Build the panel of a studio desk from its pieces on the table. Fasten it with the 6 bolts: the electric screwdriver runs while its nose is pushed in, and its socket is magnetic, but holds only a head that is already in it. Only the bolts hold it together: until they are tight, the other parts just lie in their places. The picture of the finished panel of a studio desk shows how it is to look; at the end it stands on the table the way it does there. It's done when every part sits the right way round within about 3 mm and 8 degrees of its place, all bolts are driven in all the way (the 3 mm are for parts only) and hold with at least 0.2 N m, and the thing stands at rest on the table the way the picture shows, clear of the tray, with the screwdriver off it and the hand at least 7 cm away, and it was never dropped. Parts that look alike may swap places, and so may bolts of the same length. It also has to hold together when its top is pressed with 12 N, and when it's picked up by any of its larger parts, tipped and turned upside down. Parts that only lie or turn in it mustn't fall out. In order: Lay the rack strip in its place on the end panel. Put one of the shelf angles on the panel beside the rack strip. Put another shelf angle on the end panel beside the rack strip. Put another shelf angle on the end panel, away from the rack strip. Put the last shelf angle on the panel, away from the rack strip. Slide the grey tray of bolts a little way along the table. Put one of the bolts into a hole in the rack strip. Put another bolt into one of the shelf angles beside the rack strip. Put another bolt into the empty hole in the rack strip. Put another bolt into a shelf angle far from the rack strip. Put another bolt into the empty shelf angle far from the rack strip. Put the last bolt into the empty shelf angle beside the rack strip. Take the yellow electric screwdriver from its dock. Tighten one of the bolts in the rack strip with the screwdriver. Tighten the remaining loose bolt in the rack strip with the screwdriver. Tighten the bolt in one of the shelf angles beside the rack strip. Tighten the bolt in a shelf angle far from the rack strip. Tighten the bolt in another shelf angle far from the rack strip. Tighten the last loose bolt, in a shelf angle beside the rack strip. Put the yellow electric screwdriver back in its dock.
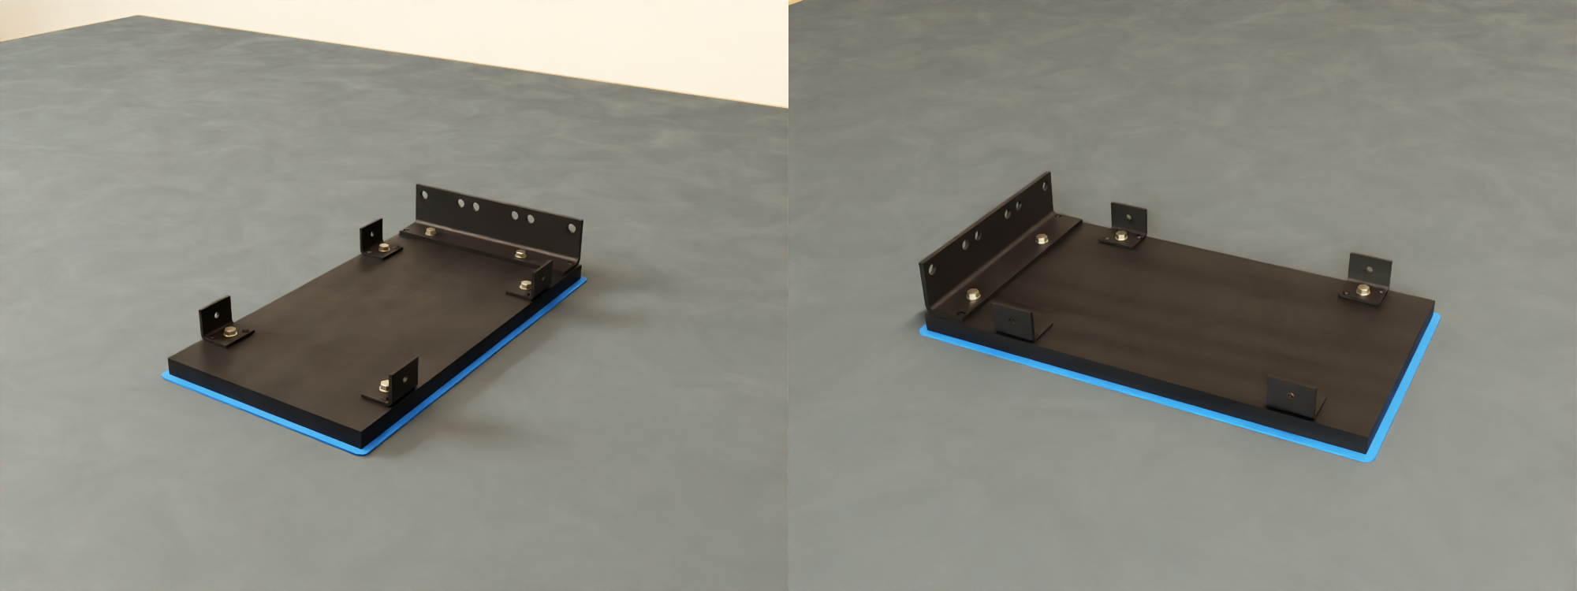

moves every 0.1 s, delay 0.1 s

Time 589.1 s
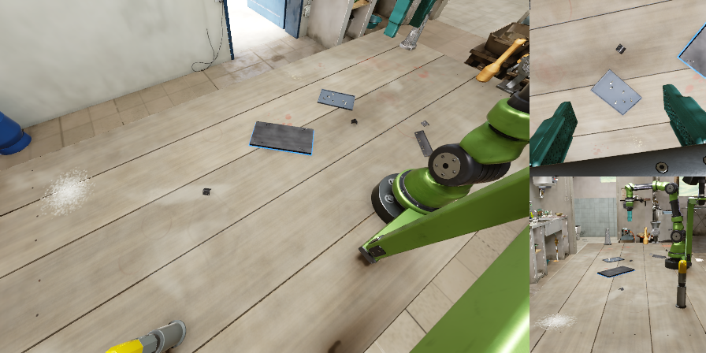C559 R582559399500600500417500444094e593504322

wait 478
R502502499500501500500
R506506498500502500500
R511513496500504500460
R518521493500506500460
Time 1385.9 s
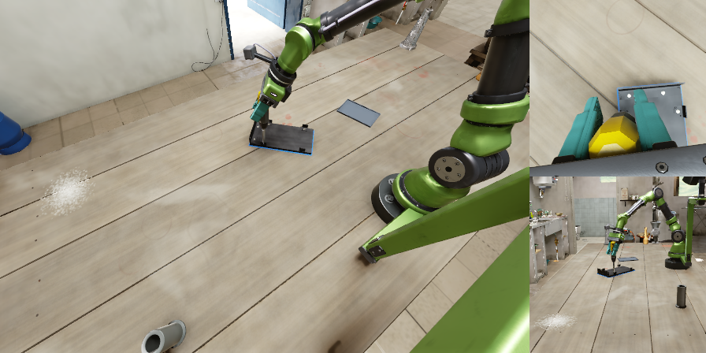C559 R485600365453588504510501599036e578513342

R500505500
hold
hold
hold
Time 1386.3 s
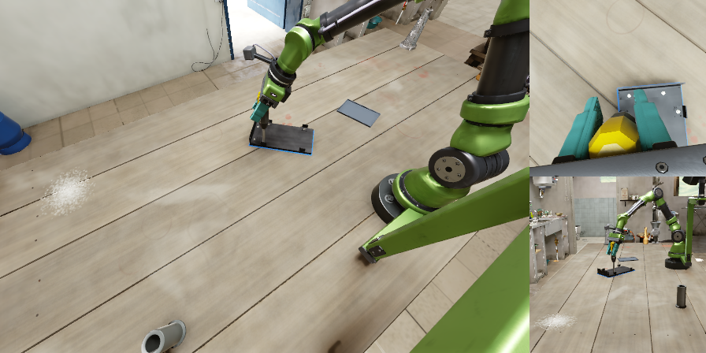C559 R485601365453588504510500600036e577513342

hold
hold
hold
hold
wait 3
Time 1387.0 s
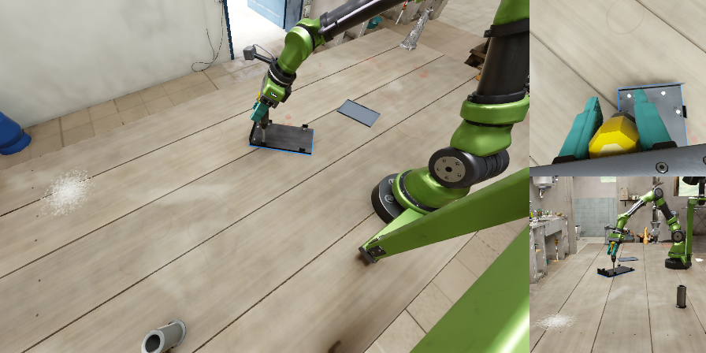C559 R485601365453588504510501600036e577513342

R500503499500499500500
R500500498500495500500
R501498499
R501498500500501501500
R501499500500501500500
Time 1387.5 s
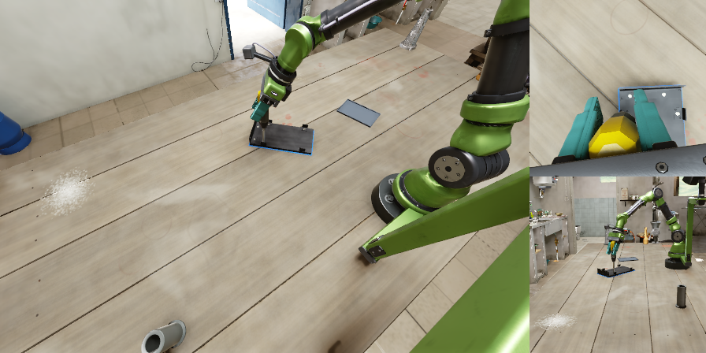C559 R485600365453588502506500600036e578513343

R500498499500496500500
hold
R500497501500503499500
R500496501
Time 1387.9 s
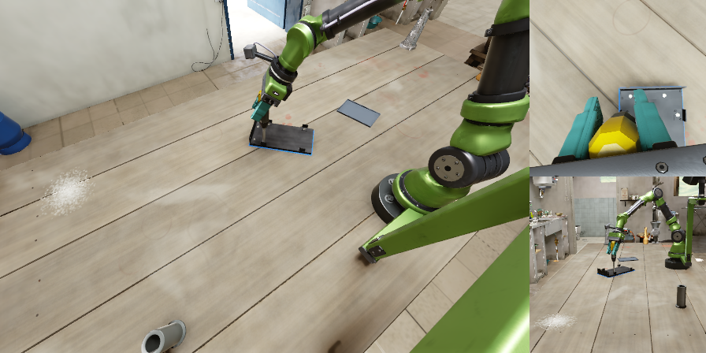C559 R485600365452588501503500600036e579513343

R500495500500500500500
R500496500500498500500
hold
hold
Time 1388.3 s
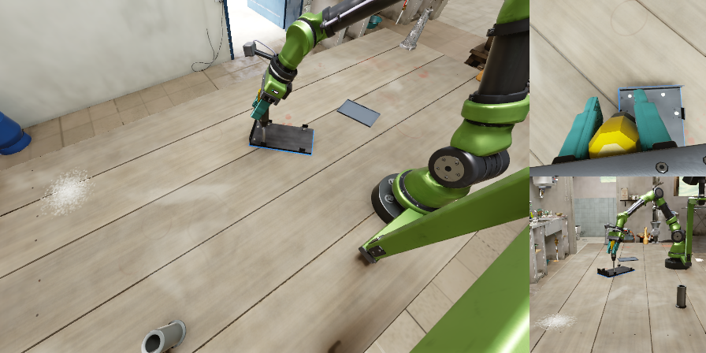C559 R485598365453588502506500600036e579513342

hold
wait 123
R500497499
R500493499
R500488500
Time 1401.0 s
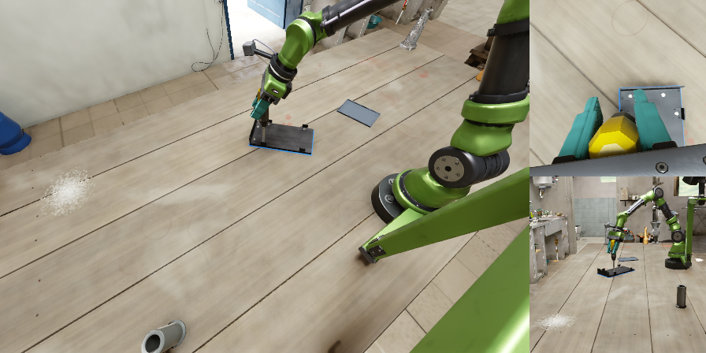C559 R485598365453588502505500600036e579513342

R501486501
R500486500
R500486499500499500500e505498499
R497487492500498501500
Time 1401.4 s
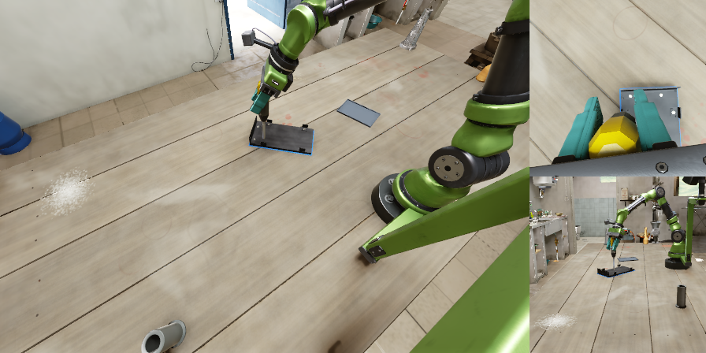C559 R485592365453588502505500600036e580512340

R493488480500496501500
R489489466500494501500
R488491457500492502500
R487493452500491503500
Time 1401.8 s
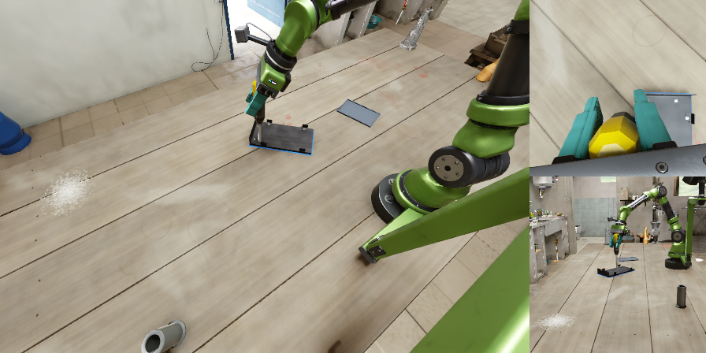C559 R482587354451587499498500600036e581510337

R486494452500490502500
R485494453500490502500
R485493453499491502500e493501497
R486493452499491502500
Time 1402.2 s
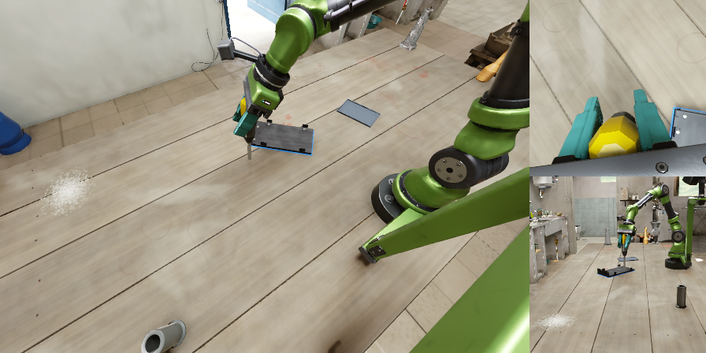C559 R476585333449585491483500599036e579509332

R486492453499490503500
R486492453499490503500
R485492453499491502500
R484491452499491502500
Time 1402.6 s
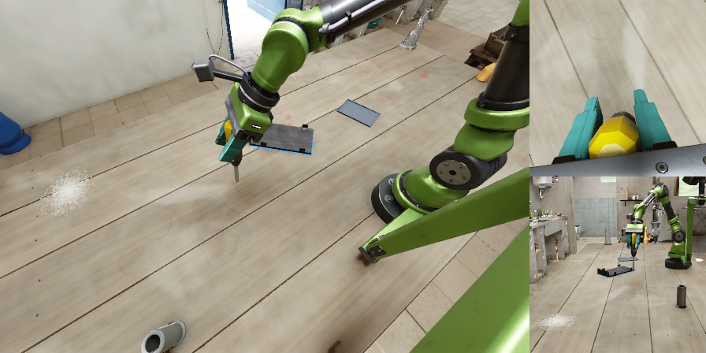C559 R470582312447583483469500595036e574509330

R486492453499491502500
R487493453499490503500
R486493453499490503500e480508497
R485493452499491502500
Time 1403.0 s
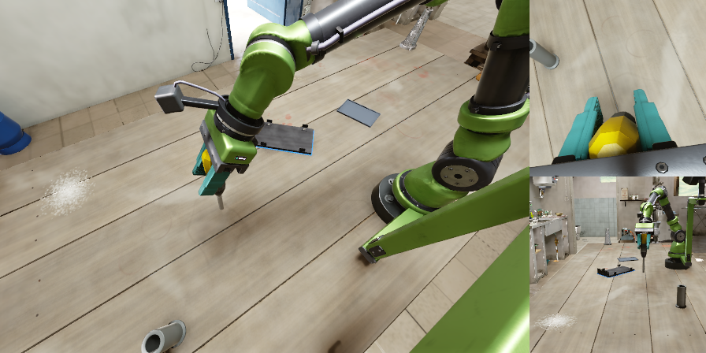C559 R464579291448581474456500590036e567511328

R485492451499491502500
R485492451499491502500
R485492452498491502500
R486492453498490502500
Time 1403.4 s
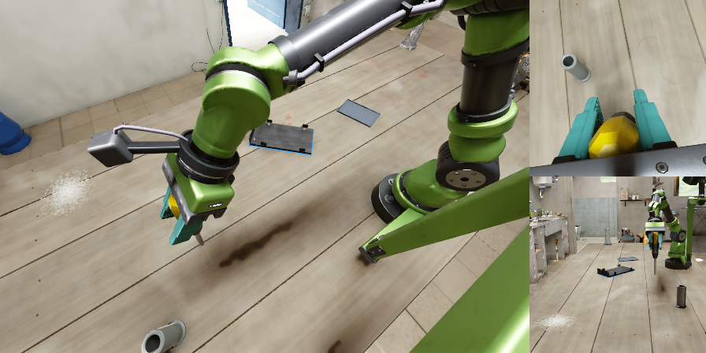C559 R458576269450580466444500583036e556515324

R487493454498490503500
R487493454498491503500e475517485
R487493454499491502500
R486493455499491502500
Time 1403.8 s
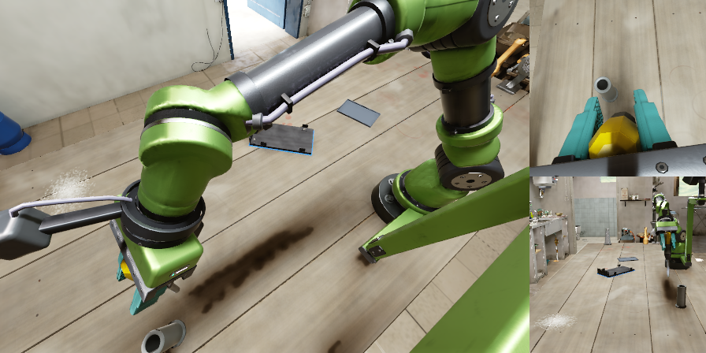C559 R452573248453577457432500574036e545522317

R486494457498492502500
R489501468498494501500
R493510482
R495516492501499500500
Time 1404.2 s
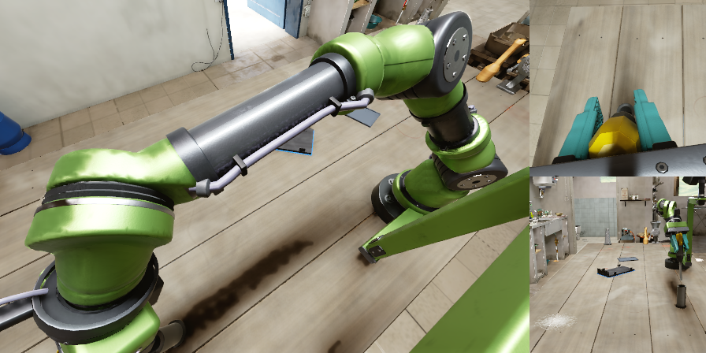C559 R447573232457575450425501566036e535531306

R496519497502499499500
R497520497502499498500
R496520497503500498500
R496519496503501497500
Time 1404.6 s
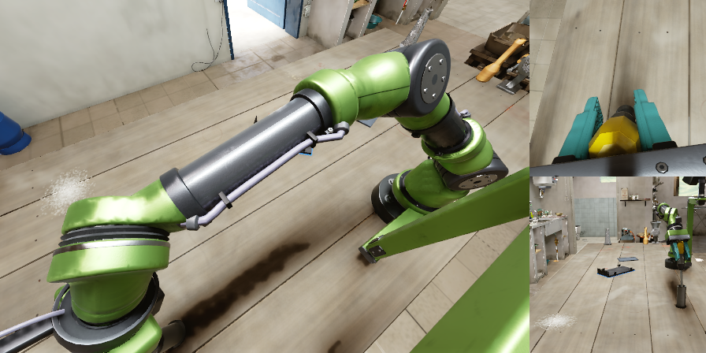C559 R445582230459578452424500565036e532535303

R496520496504501496500
R496519495504500497500
R496518495504500497500e491518489
R496516497504500497500
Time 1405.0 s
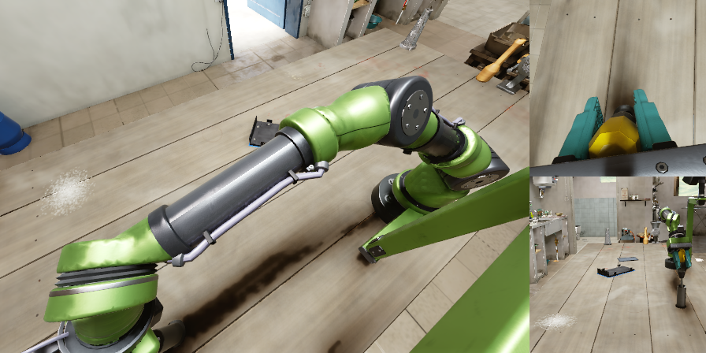C559 R443591228463582457424500565036e529541297

R497514496504500496500e491522488
R498512495504499497500e489528491
R498511495503499497500e489529494
R497509499502501498500e492525496
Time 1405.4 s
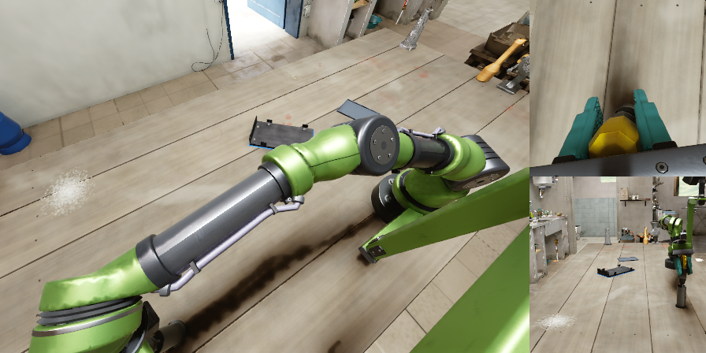C559 R442597225467586462424500565036e525551293

R498508501e494519498
R498505501
R500504500501500500500e498508498
R501503499501500499500
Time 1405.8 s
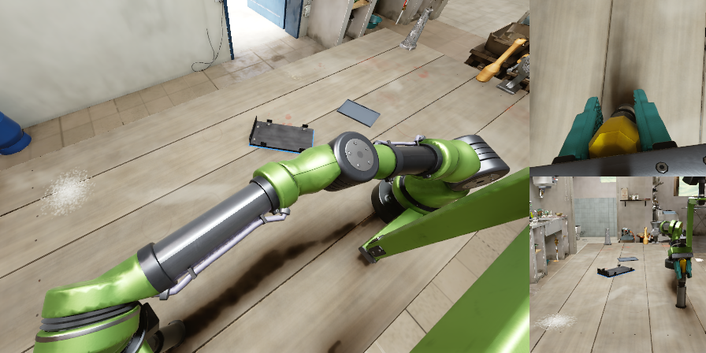C559 R441600226468587463424500565036e522560292

hold
hold
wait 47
R500501500500500500524
hold
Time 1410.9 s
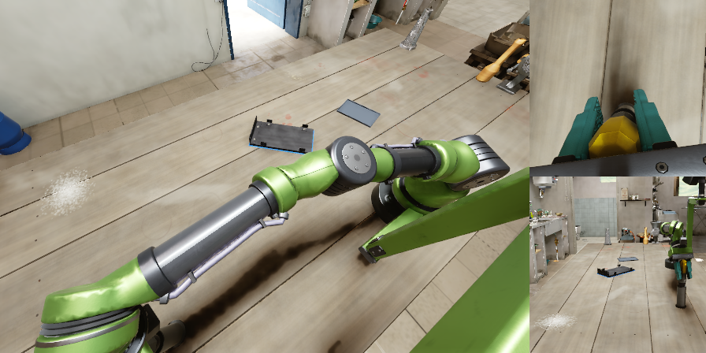C559 R442601225469588464424500565036e522561291

hold
hold
R500500501
hold
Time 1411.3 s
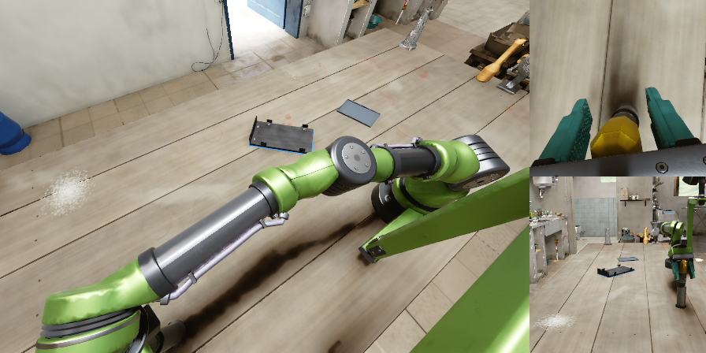C559 R442601225469588464424500565060e522561291

R500498501499500500500
R501494502
R503489503498500501500
R505484504497500503500
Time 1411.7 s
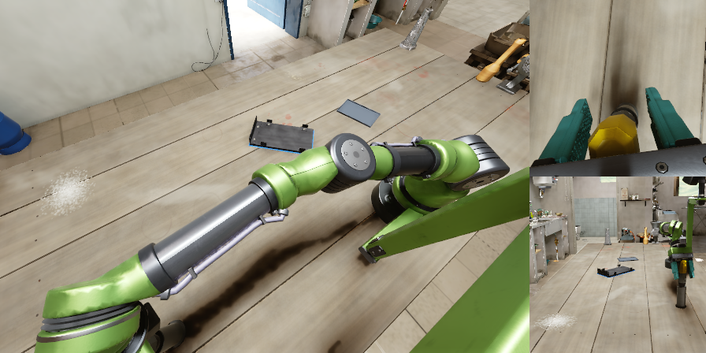C559 R442600226469588463424500565060e522561292

R505480506497500503500
R505477507497500503500
R505476506497500503500
R504475505497500503500
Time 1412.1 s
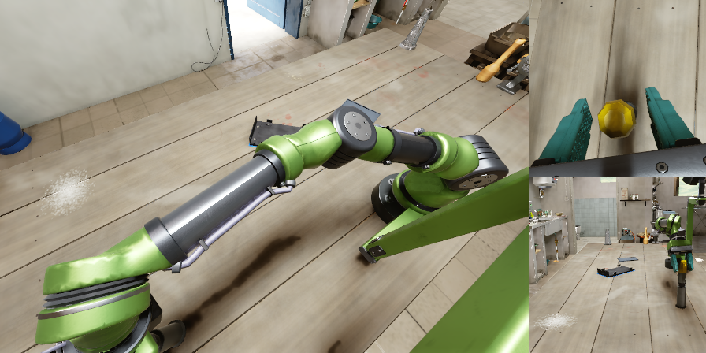C559 R444591228465584459424500565060e522555302

R504476504497500502500e503492512
R503477504497500502500
R501480503
R500484501
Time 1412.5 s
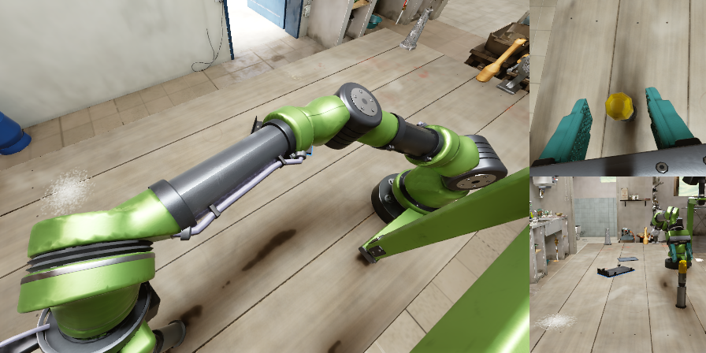C559 R446581230462581456425500566060e523551307

R500489500
R500493500
R500496500
hold
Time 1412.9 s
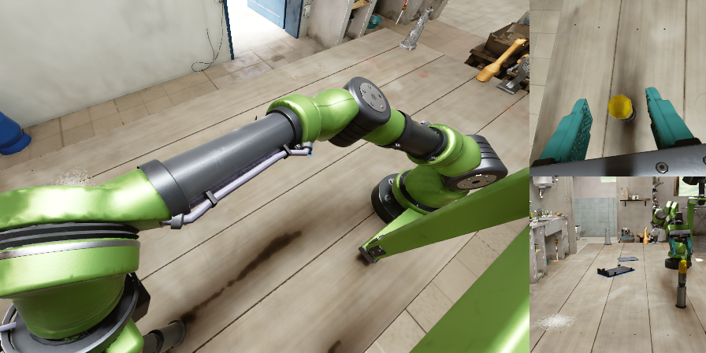C559 R446575231462581455424500565060e525548305

R500500500
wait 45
R500500503
R501500513
R502500524
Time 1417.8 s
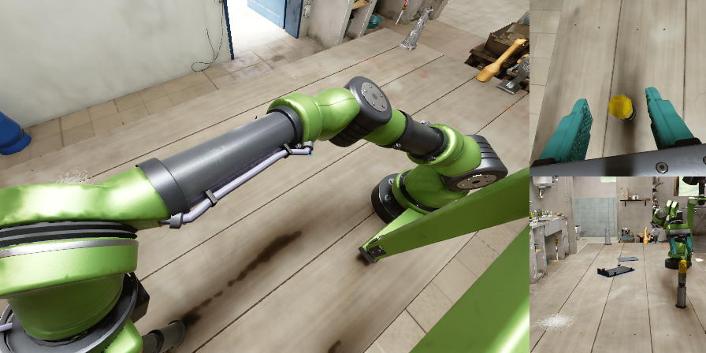C559 R446575231462581455424500566060e525548306

R502500534
R502500540e505500536
R502500543
R502501541
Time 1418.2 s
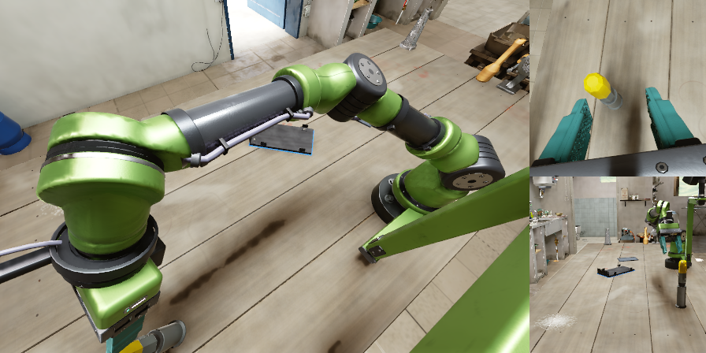C559 R446575245461581455425500566060e526547319

R502501538
R501501534
R501500526
R502499518
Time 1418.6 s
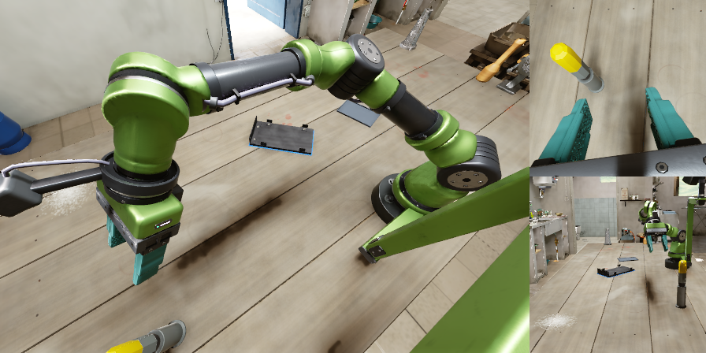C559 R447575262461581455425500566060e530547332

R502500512
R501500507
R500500503
R500500501e498504500
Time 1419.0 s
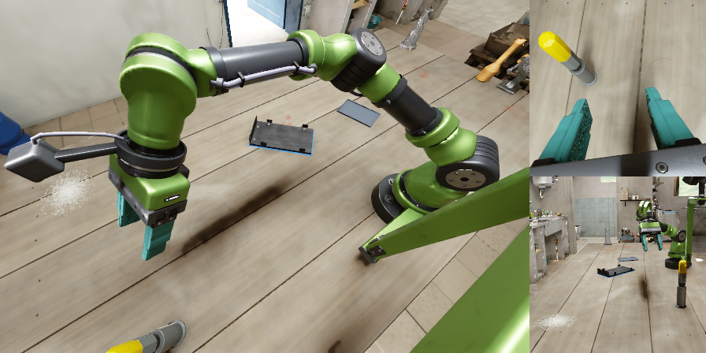C559 R447575268461581455424500566060e532546336

hold
hold
hold
hold
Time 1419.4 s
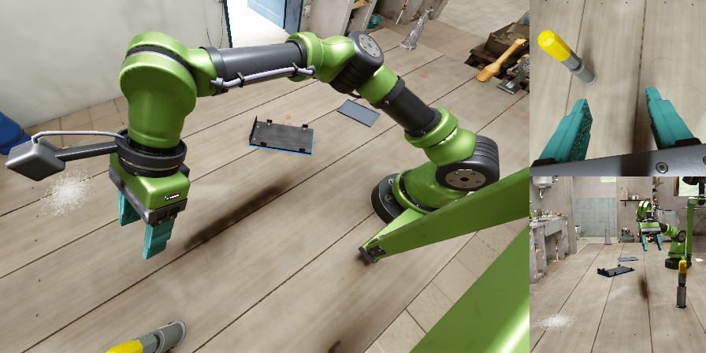C559 R447575268462581455424500565060e531547337

hold
hold
hold
hold
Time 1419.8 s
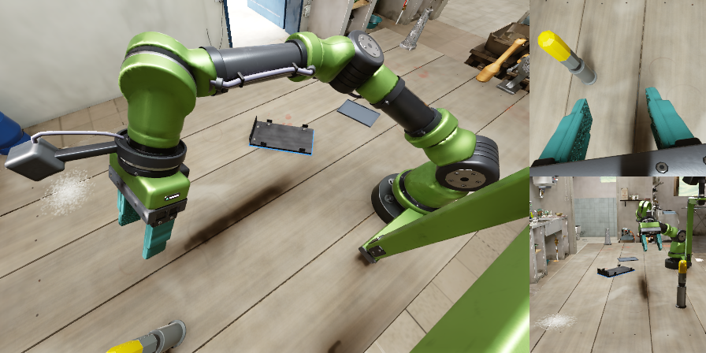C559 R447575268462581455424500566060e531547337

hold
hold
hold
hold
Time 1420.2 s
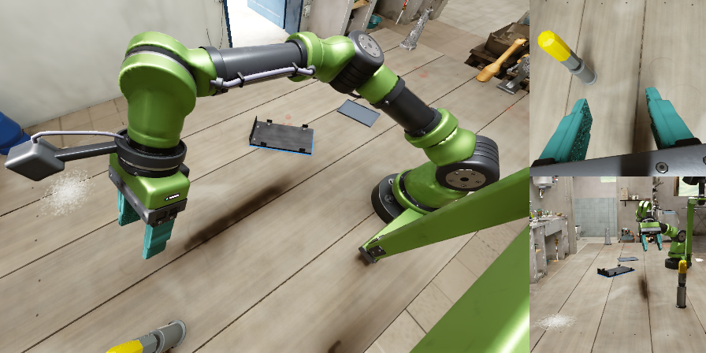C559 R447575268462581455424500566060e531547337

done
